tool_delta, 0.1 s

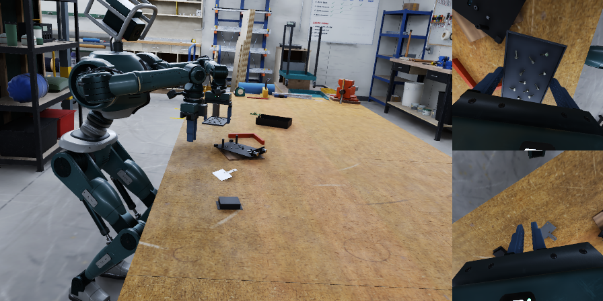R -92 368 1308, 0 100 0, 25 0 97, 16. L -15 410 1774, 0 100 0, -97 0 24, 96. Base. Camera 511, 2 30 95, 100 -6 0

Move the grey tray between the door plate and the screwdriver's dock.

R501500499500500500500 L500501497500500500490 B498507540
